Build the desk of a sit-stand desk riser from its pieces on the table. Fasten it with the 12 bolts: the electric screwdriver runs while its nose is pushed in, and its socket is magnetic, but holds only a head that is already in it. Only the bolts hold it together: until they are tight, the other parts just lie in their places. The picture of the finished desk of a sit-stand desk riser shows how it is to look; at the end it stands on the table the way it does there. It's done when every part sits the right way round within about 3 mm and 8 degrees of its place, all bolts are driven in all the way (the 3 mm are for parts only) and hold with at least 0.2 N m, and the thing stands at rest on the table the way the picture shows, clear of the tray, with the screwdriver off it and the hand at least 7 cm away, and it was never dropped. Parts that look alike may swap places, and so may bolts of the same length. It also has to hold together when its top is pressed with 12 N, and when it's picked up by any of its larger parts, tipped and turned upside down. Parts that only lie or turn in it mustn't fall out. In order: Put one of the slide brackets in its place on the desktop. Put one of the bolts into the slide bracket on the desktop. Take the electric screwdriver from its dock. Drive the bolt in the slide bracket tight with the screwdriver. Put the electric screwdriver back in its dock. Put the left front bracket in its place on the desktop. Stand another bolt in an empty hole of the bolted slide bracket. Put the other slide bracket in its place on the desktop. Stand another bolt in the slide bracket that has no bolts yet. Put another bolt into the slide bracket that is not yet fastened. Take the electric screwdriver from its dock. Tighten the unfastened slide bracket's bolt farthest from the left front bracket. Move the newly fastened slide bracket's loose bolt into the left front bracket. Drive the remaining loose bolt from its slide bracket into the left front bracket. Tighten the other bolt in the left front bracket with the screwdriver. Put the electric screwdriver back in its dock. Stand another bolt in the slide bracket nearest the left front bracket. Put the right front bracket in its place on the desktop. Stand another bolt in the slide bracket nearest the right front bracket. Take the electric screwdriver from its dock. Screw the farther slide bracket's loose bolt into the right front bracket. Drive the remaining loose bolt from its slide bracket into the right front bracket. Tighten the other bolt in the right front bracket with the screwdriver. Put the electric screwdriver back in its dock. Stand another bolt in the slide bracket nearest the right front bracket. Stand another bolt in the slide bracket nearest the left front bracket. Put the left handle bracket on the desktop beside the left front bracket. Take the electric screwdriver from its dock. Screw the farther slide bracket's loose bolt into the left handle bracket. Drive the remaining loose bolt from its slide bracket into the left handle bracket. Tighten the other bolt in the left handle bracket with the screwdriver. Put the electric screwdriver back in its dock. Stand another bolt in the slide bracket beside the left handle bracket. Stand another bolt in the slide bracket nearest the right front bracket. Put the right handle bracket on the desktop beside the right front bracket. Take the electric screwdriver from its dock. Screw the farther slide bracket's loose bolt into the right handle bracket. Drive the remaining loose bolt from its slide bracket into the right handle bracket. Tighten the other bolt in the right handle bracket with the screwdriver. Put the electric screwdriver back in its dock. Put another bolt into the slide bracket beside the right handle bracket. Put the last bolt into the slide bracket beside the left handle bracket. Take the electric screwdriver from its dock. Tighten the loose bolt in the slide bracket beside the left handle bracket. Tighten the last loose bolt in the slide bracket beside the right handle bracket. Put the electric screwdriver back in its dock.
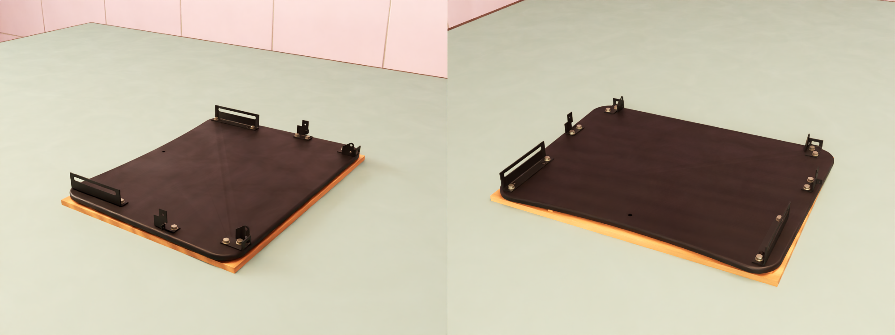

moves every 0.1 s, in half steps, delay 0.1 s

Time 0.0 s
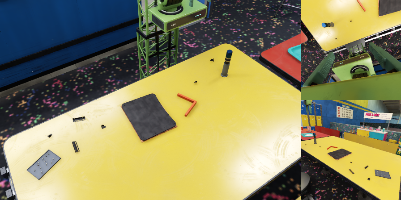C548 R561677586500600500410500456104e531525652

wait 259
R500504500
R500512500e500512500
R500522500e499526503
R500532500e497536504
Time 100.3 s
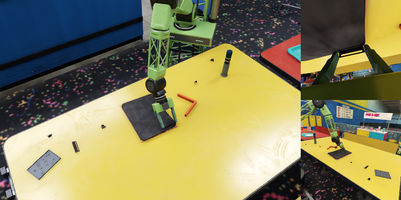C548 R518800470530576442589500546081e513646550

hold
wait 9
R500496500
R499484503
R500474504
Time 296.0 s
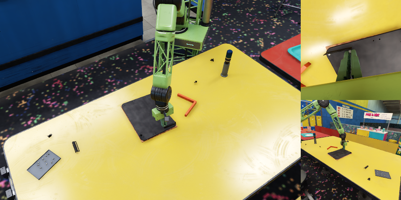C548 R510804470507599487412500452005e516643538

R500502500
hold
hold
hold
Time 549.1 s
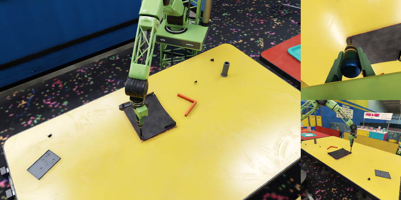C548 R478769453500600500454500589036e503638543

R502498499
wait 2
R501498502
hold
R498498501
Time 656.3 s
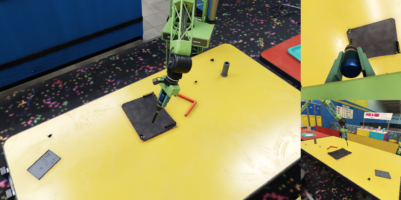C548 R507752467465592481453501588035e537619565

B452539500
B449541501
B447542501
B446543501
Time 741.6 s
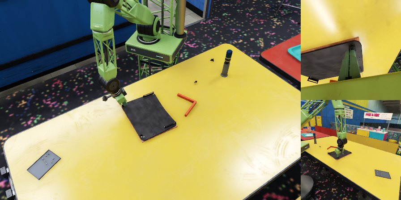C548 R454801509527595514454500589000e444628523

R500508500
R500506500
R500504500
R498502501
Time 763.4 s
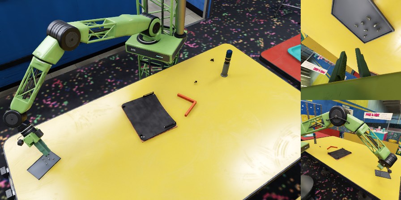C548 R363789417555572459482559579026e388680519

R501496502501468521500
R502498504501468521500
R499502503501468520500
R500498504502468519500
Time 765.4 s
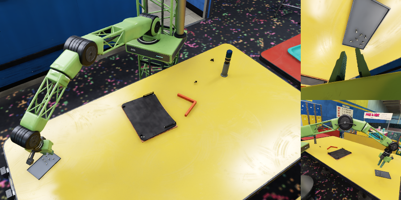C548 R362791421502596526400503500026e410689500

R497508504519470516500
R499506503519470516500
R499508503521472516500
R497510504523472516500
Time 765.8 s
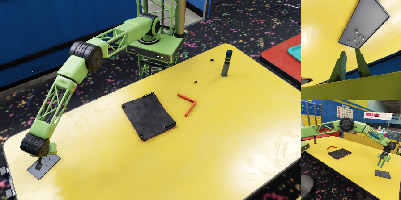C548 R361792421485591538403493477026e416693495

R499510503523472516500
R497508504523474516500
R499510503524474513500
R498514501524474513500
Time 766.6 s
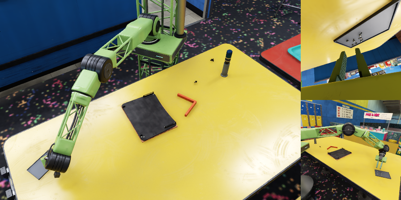C548 R360797422450568554421491439026e428706487

R500510500527478514500
R501512502526482512500
R498514501522484509500
R496508502515488508500
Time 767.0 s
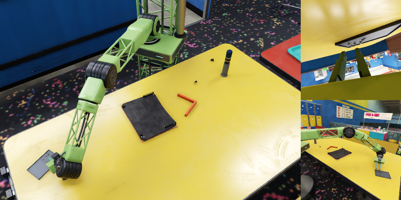C548 R360799422436552557432498427026e433713484

R498508501510492506500
hold
R500500500503500501500
hold
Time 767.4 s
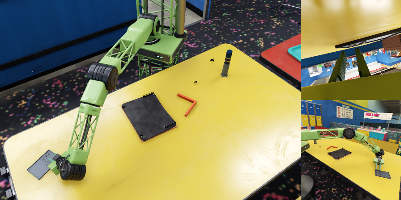C548 R360800422432546557436500423026e435716483

hold
hold
hold
hold
hold
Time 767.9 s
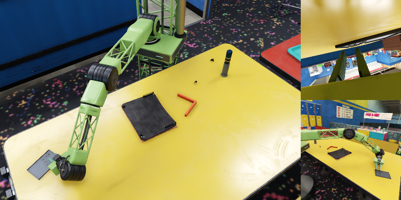C548 R360800422432546558436501423026e435717482

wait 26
R500500500500500500486
R500502500500496500500
R498506501500492500500
R496506502500492500500
R496506502500494500500
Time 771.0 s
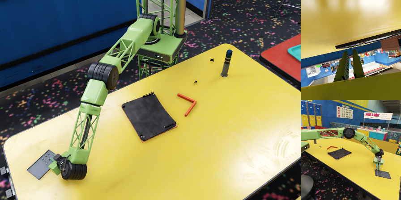C548 R360801423430545555438501421012e435715483

R496506502500494500500
R497508504
R497508504
R496506502
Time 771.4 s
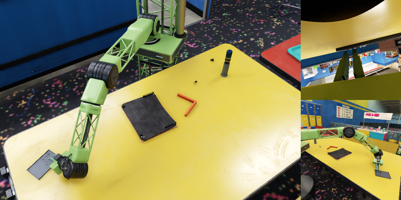C548 R359803423428545553441501419012e435713483

R498504501
R498504501500498500500
R496504502
R496504502
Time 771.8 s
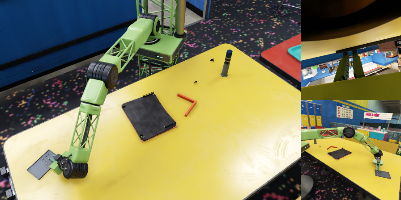C548 R358804423428545552442501419012e435713483

R498506501
R500504500
R498504501
R496506502
R500500500
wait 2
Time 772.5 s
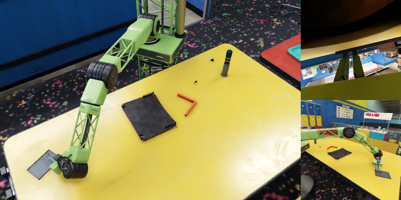C548 R358804424428545552442501419012e434714483

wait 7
R500500500500500500488
hold
hold
hold
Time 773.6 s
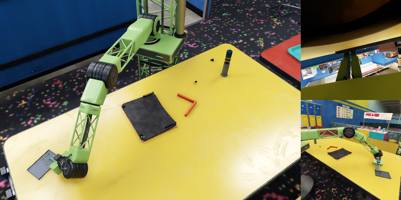C548 R358804424428545552442501419005e434713483

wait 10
R500492500
R500478500
R502460499
R501446497
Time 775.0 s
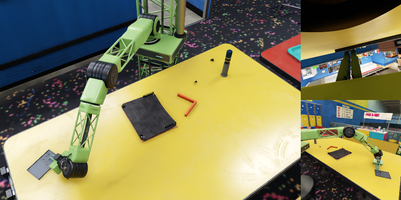C548 R358802424428545552442501419005e434712483

R500440500
R498444501
R500456500
R500470500
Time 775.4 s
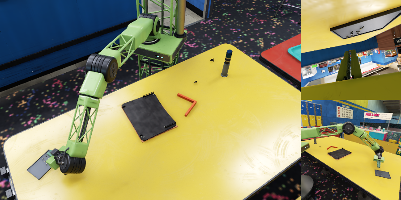C548 R358790423428545552442501419005e435703485

R500482500
hold
hold
hold
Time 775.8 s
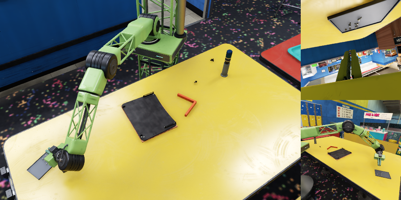C548 R358786424428546552442501419005e435700486

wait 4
B499501500
B492505500
B482511500
B472519500
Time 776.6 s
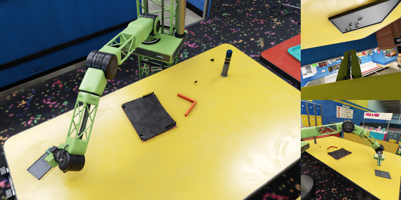C548 R359786424428545552442501419005e436700487

B463525500
B455528500
B450532500
B448535500
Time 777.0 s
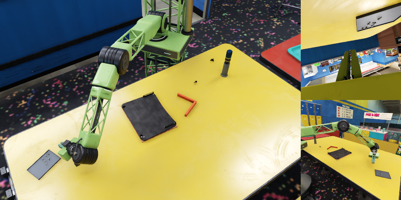C548 R374786434428545552442501419005e452700496

B446535500
B447534500
B450532500
B456528500
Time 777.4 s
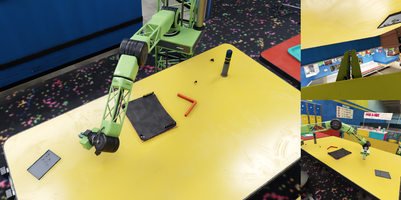C548 R398786449428545552442501419005e475700511

B463524500
B472519500
B481512500
B491505500
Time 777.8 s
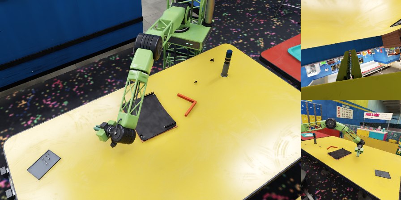C548 R415786459428545552442501419005e492700521

hold
hold
hold
hold
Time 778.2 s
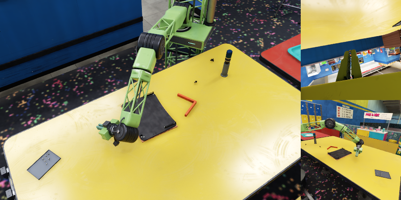C548 R417786460428545552442501419005e494700523

hold
hold
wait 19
R504498505494502501500
R510494511488506503500
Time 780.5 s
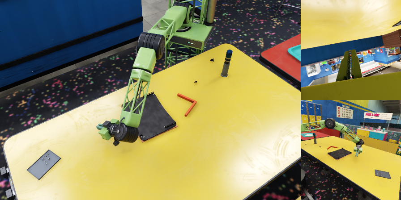C548 R417786460428545552442501419005e494700523

R518490518480510505500
R522494523474514506500
R525492524469516506500
R525494524469518504500
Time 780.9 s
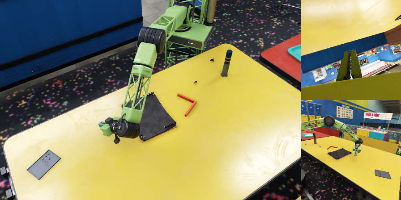C548 R420784464429550550437487424005e495691525

R526494525469520504500
R525494528469522506500
R525496528469522506500
R524494526469522506500
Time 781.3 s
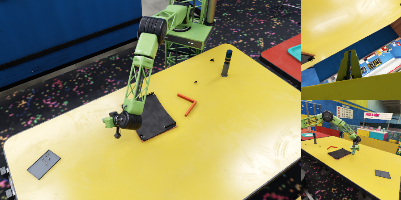C548 R426783470434558547428468439005e497680529

R526494525470524503500
R525496524470524503500
R525498524471524505500
R525496524473524504500
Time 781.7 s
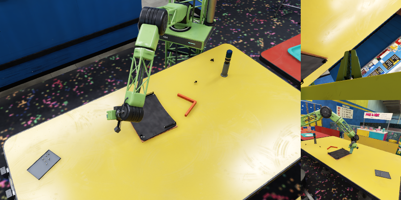C548 R431782475439566544421453461005e498670533

R525498524473526504500
R523498525473526504500
R525498524473526504500
R525498524475528503500
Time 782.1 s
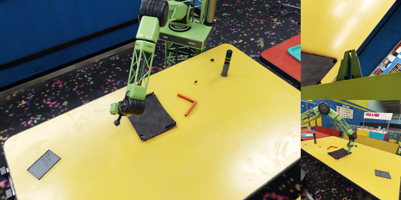C548 R436782481444572541418444487005e499661537

R523500525475528503500
R520502524478528504500
R522500523478530504500
R524500522477530502500
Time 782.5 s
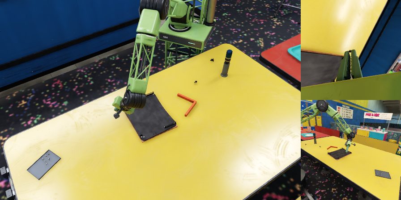C548 R441782486450577538421441515005e500654541

R522502523477530502500
R522502523478530504500
R524504522479530503500
R524502522479530503500
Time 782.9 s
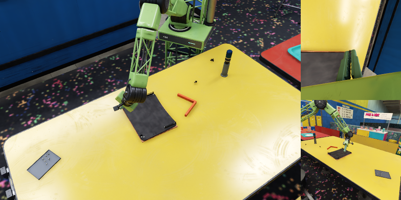C548 R446782491455582535429444542005e500648545

R522502523479532503500
R522504523480532501500
R522504523480532501500
R522504523481532502500
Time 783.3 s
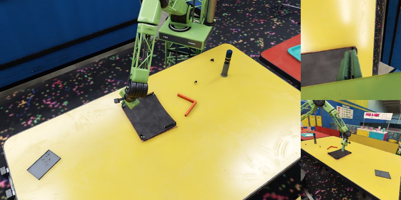C548 R452783495461586532443450566005e501643548

R522502523483534501500
R521504521483534501500
R521506521483534501500
R523504520483534501500
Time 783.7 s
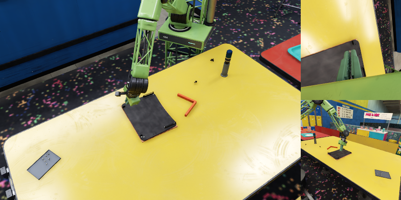C548 R456784500467590529463460584005e501639552

R522506523486534502500
R520506524486534502500
R519508522485534501500
R521506521487534500500
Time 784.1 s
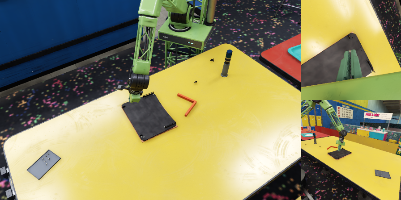C548 R461785505472592526487470594005e502635554

R521506521487534502500
R521508521487536502500
R521508521487536500500
R521510521489534501500
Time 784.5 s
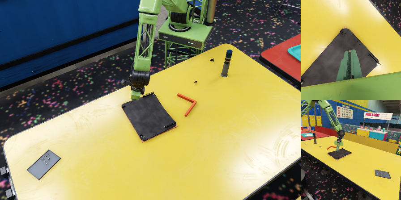C548 R466787509477595523513480597005e502632557

R521510521489536501500
R522510523489536501500
R520508524489536501500
R521510521489536501500
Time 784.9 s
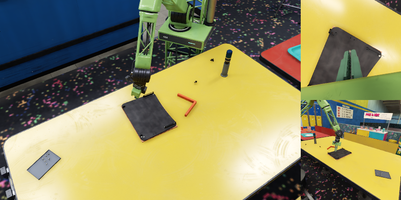C548 R470789514482596520539488591005e502630559

R520512519491536500500
R521512521491536500500
R521510521491536500500
R522510523493536499500
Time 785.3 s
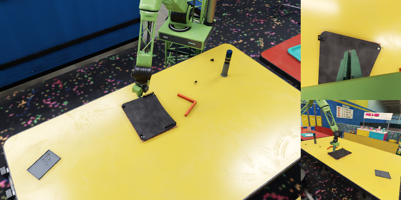C548 R475792518487598517562495578005e502629560

R520512519494536501500
R518512518494536501500
R517512516496532500500
R514514515496528500500
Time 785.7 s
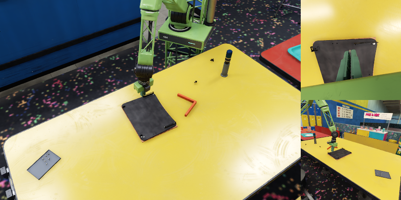C548 R479794522490598515581499558005e502628561

R511518510497520499500
R507518505497510499500
R504512503500504500500
hold
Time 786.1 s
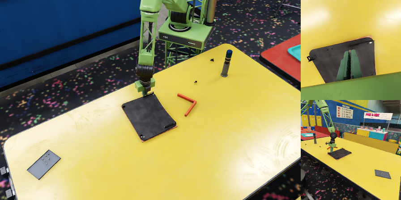C548 R481797525493599514589500545005e501629560

hold
hold
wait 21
R500504500
R500508500
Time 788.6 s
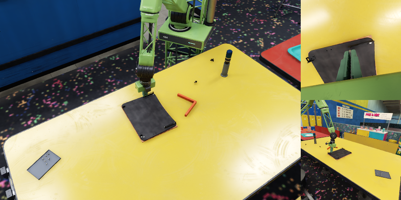C548 R482798525493599514589500545005e502629560

R499512498
R499512498
R500512500
R502510499
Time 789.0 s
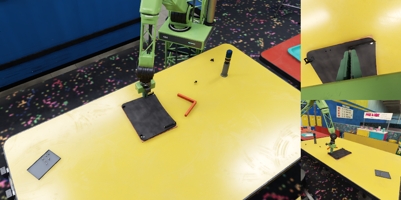C548 R481800525493599514589500545005e501631558

R500512500
R501512502
R501512502
R500510500
